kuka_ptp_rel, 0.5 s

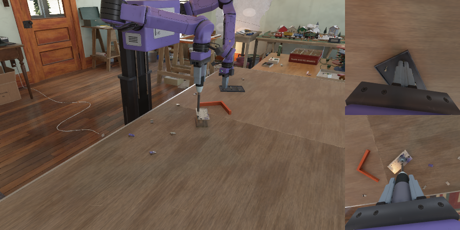R joints 110 57 63 106 -55 -93 -107, 496 -260 205, 1 -1 -100, 2 -100 1, 34. L joints 113 31 22 110 -74 -38 65, 421 237 15, -1 0 -100, 13 99 0, 2. Torso joints 774. Base. Camera 942 -1136 524, -50 74 -45, 83 55 0

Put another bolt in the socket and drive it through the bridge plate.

R: PTP_REL {A1 0.07, A2 -0.10, A3 -0.06, A4 0.20, A5 -0.01, A6 0.08, A7 0.24}
R: GRIP(24.4)
L: GRIP(0.0)
